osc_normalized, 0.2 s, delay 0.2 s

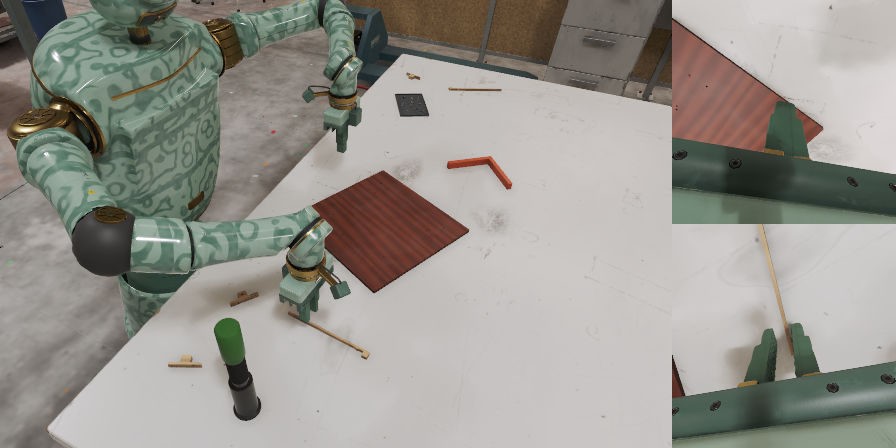R 566 -169 45, 0 0 -100, -8 -100 0, 18. L 425 270 121, 0 0 -100, 0 100 0, 0. Base. Camera 861 -652 792, -32 66 -68, 90 44 0

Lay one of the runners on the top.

[0.000, -0.001, -0.004, 0.000, 0.000, 0.000, 0.67, 0.000, 0.000, 0.000, 0.000, 0.000, 0.000, 1.00, 0.000, 0.000, 0.000]
